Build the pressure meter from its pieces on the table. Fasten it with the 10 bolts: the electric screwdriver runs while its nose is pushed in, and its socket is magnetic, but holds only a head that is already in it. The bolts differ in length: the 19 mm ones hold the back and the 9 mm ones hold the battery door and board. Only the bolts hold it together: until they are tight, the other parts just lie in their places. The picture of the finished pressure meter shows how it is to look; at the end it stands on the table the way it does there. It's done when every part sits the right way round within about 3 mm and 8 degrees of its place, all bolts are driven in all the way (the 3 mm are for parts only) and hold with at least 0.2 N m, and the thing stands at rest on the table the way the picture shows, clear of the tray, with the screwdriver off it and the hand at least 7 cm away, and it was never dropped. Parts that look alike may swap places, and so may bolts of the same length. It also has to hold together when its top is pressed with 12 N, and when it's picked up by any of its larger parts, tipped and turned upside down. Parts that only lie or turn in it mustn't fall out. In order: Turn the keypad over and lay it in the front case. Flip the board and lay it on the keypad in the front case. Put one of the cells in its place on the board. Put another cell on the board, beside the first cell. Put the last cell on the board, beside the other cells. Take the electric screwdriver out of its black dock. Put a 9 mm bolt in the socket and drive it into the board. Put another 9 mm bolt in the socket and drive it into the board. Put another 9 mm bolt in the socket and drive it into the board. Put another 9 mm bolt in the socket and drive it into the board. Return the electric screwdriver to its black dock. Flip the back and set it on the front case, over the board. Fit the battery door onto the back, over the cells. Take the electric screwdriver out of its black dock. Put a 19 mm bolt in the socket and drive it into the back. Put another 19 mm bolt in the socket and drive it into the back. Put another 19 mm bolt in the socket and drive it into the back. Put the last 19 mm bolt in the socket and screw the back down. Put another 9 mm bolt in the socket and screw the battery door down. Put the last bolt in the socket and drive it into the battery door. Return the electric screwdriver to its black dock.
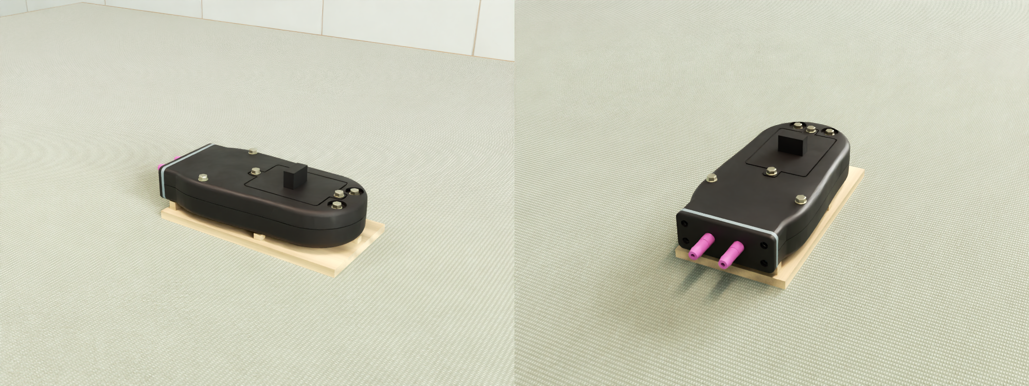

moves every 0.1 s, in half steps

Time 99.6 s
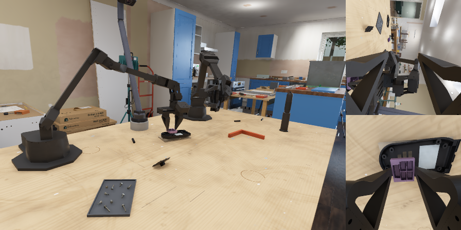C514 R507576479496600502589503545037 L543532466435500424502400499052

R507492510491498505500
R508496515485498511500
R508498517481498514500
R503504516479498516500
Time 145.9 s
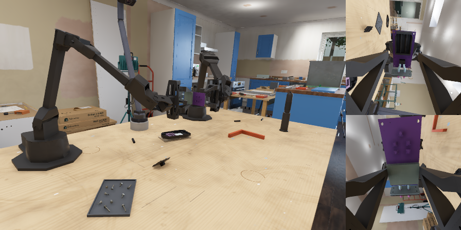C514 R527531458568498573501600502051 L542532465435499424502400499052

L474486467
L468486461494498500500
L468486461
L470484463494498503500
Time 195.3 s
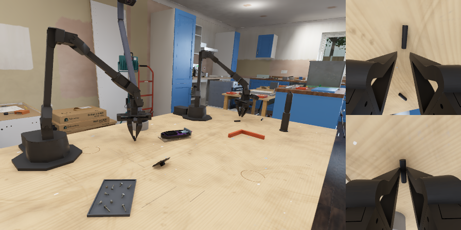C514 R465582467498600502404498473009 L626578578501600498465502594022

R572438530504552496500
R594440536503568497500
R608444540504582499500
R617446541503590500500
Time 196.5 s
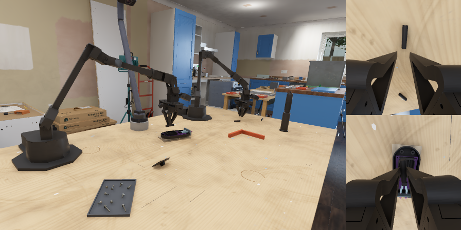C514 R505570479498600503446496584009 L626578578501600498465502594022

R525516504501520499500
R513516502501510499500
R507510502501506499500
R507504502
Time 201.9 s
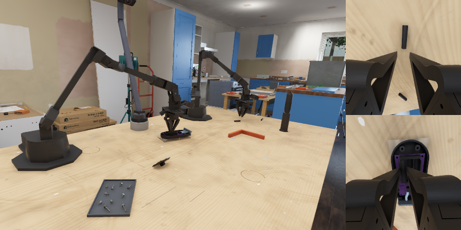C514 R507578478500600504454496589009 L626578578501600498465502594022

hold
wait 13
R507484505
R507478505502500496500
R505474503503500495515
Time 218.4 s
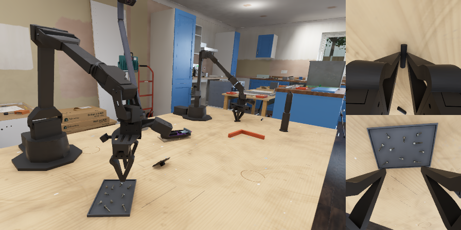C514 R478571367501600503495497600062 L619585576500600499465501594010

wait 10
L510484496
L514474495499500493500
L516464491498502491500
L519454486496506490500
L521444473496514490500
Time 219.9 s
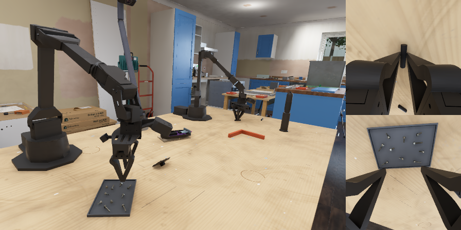C514 R478571367501600503495497600062 L619584576500600499466501594010

L522440456496524490500
L519444435498538491500
L518452415498550491500
L514458396499560493500
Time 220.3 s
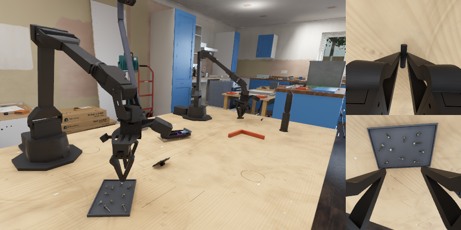C514 R478571367501600503495497600062 L621577567501600498485502599010

L509462384499566493500
L501466375499570496500
L493464372497572494500
L483462370497572494500
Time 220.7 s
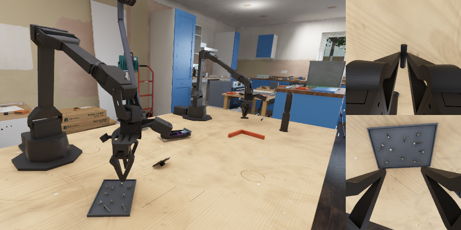C514 R478571367501600503495497600062 L621573549502600497522502597010

L473462368496572493500
L463462369496570493500
L452460368496570493500
L444460371496570493500
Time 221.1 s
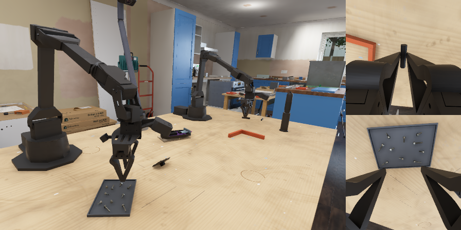C514 R478571367501600503495497600062 L614568530503600495557502582010

L435460373496572493500
L428462377496572493500
L417462381497570494500
L412464386497568494500
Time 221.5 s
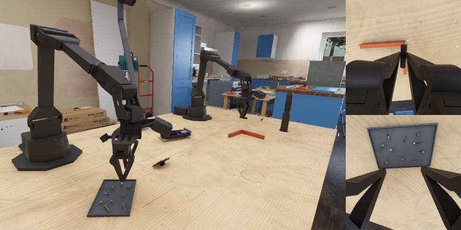C514 R478571367501600503495497600062 L603564512503600493583501555010

L405470394499566496500
L401476401499566496500
L397482409502564496500
L394488418502562496500
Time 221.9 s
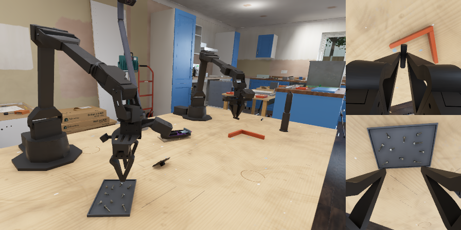C514 R478571367501600503495497600062 L588562498502600493597500524010

L391490423502560496500
L387492427501560499500
L382494434501560499500
L379496439501560499500
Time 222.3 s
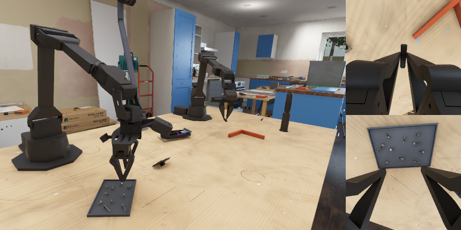C514 R478571367501600503495497600062 L573562489501600495600499496010

L373496445501560499500
L368496452501560499500
L364496458501560499500
L362496465500560497500
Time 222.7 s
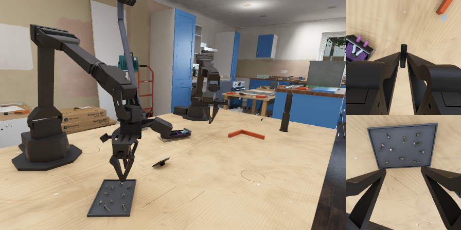C514 R478571367501600503495497600062 L551564482500600498592499461010

L360498472500560497500
L358498479501560499500
L355498485501560499500
L356500492501558499500
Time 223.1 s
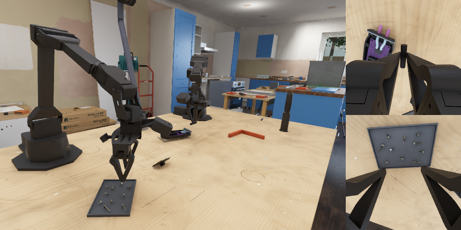C514 R478571367501600503495497600062 L530565480501600500575499434010

L357500499501556499500
L369506504500552500500
L389510505499544499500
L417520507497532500500
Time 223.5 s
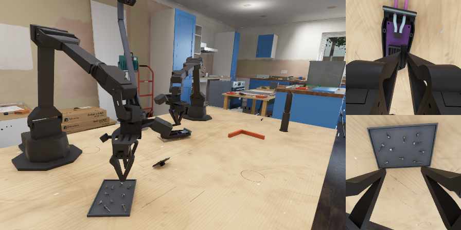C514 R478571367501600503495497600062 L511568481502600502555500416010

L446528508500522500500
L470528505
L484524503500506500500
L493516504
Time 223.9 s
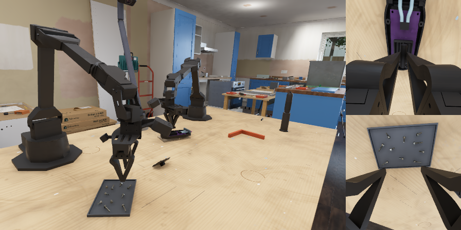C514 R478571367501600503495497600062 L507573482502600502549501413010

hold
hold
hold
hold
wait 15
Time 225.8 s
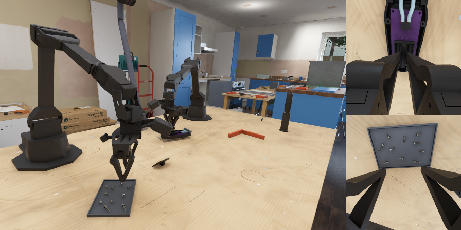C514 R478570367501600503495497600062 L506574482502600503549501413010

hold
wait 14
L496484496491502508500
L495474491483500517500
L495468488479500527500
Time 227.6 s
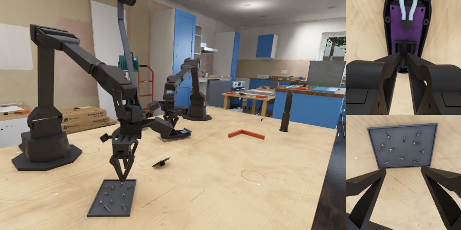C514 R478570367501600503495497600062 L506577483499600502548502412010

L498456486474498531500
L498454486474498525500
L498460489
L498464491487498509500
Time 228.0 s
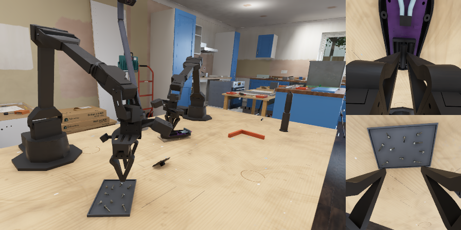C514 R478570367501600503495497600062 L506577482489599494548500413010

L500464494
hold
L504462496
L504468496493500501500
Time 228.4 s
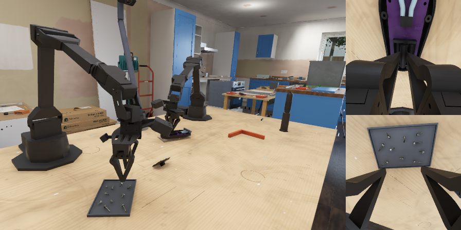C514 R478570367501600503495497600062 L506577482488599494549501413010

L502480496497500497500
L502486496502500490500
L502488496506500486500
L497492494507502483500
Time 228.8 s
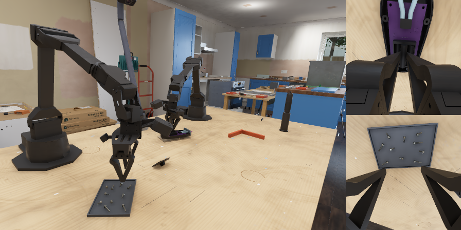C514 R478570367501600503495497600062 L507577482492600496549501413010

L497494494508500482500
L497492494505500485500
L499490493502500487500
L499488493500500492500
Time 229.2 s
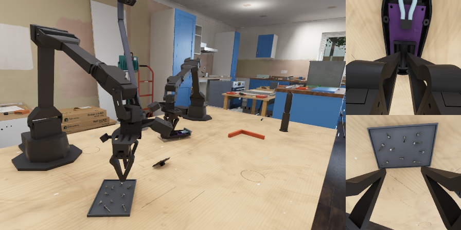C514 R478570367501600503495497600062 L506578482500600501549501413010

L499488493
hold
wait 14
L499486493
L497478494496500501500
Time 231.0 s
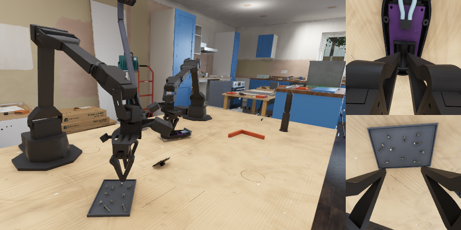C514 R478570367501600503495497600062 L506578482503600502549500413010

L497474494494500503514
L497474494494500503505
hold
hold
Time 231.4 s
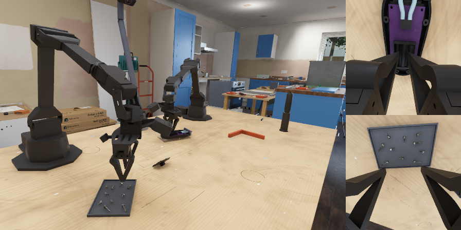C514 R478570367501600503495497600062 L506578482503600502549501413015

L496470493493500504500
L496456490491500505500
L495444488488500505500
L498432489
L505420488488500505507
L521410484
L542408481488498505500
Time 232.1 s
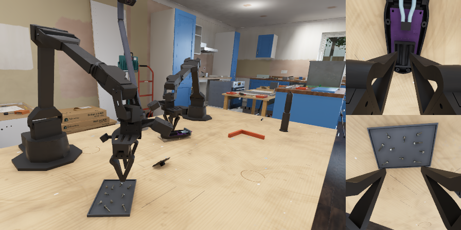C514 R478570367501600503495497600062 L507575483503600502549501413022

L573414483490494504500
L601424484493492504500
L624432489493492504500
L639442494493490504500
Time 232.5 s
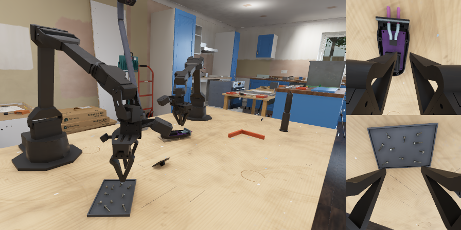C514 R478570367501600503495497600062 L520569481502600503550501414022

L644446500491490502500
L646448507491490502500
L644450514491490502500
L642450521491490502500
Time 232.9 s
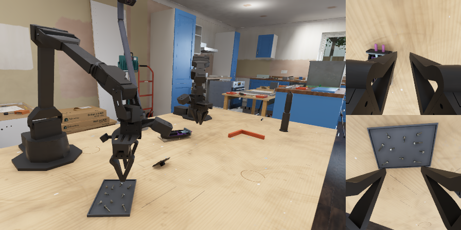C514 R478570367501600503495497600062 L542567482501600503554502416022

L637450528490488501500
L635452535490488501500
L631454541490490501500
L629456548490490501500
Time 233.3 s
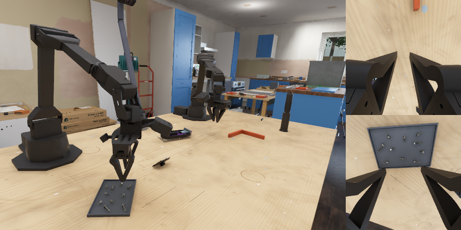C514 R478570367501600503495497600062 L562564487501600504558503419022

L623458554490490501500
L620458559492488500500
L615458563492490500500
L612460569492490500500
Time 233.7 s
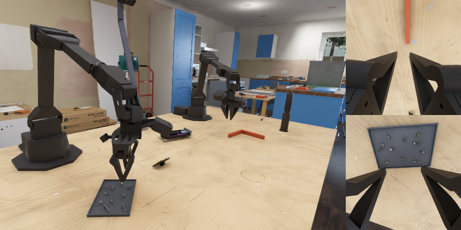C514 R478570367501600503495497600062 L579563494500600503562503421022

L606462574490490498500
L600464579490488498500
L596464580492488497500
L595468579492490497500
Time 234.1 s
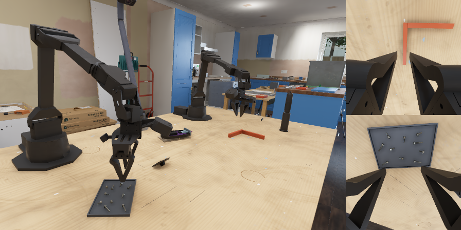C514 R478570367501600503495497600062 L595561506499600503565503424022

L598472573492490497500
L602480567492490497500
L610490560493488498500
L616498557495488497500
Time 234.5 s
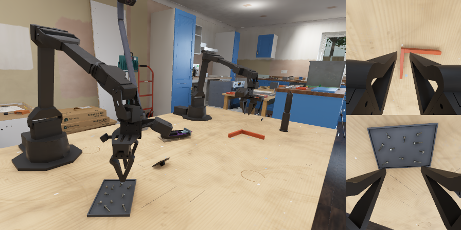C514 R478570367501600503495497600062 L612561518498600502569503428022

L619504558495488497500
L620508562495488497500
L618506572495488497500
L616504579496488496500
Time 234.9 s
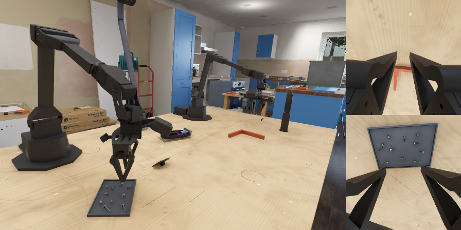C514 R478570367501600503495497600062 L628563528498600501573502432022

L611504586496488496500
L607504592496490496500
L603506601496490496500
L597506606495490494500
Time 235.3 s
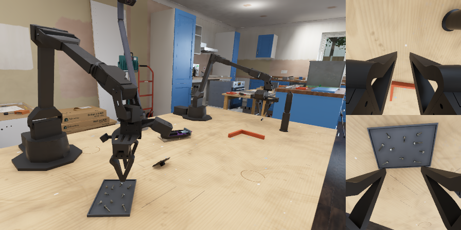C514 R478570367501600503495497600062 L643566542498600500576501435022

L593506613496488493500
L587506618496488493500
L582506625497488494500
L578506629497488494500
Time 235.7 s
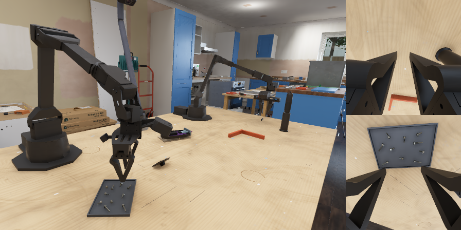C514 R478570367501600503495497600062 L656568560499600499579500439022

L572506632497488494500
L565508630497488494500
L554512621499490493500
L542518604499492493500
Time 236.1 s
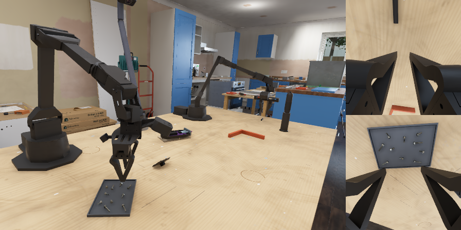C514 R478570367501600503495497600062 L664571580500600498582499443022

L527526578499494496500
L514530555
L508528530499496499500
L502520514
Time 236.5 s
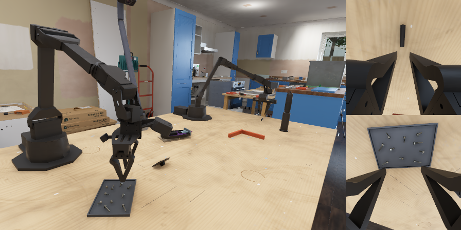C514 R478570367501600503495497600062 L667576590501600498584498445022

L504502504500498497500
L507488502500500494500
L508484500
hold
L506482500
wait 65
L507484502
L510488505
L515492511500500497500
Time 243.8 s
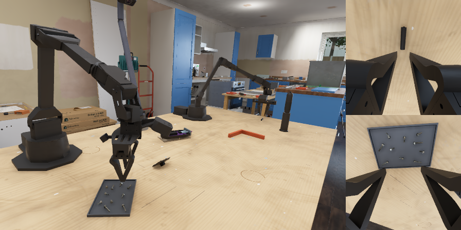C514 R478570367501600503495497600062 L667578591501600498584498446022

L520498520
L527506527
L527512530499500496500
L524520527
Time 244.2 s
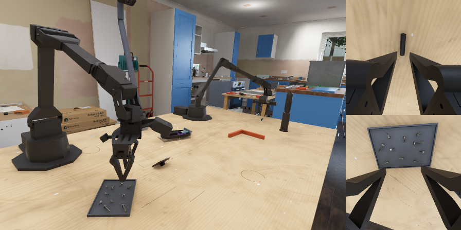C514 R478570367501600503495497600062 L669580594500600498584499446022

L514524519500500497500
L508526512
L504518507
L501512504
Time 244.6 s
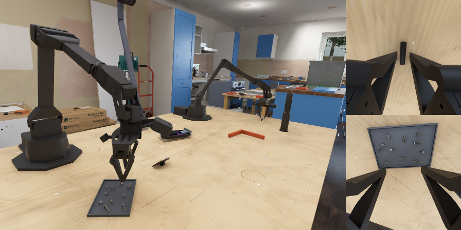C514 R478570367501600503495497600062 L670584596501600498584498446022

L498506504500500500500
L500500503
L504488502500500497500
L507478502500500494493
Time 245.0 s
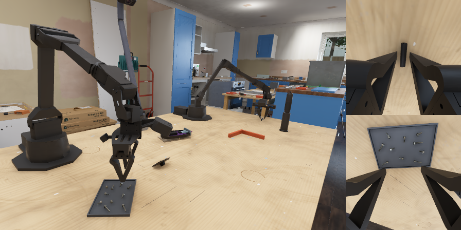C514 R478570367501600503495497600062 L670586596501600498584499446022

L508474500
L508474500500500494493
L508474500500500494494
L510474502500500494496
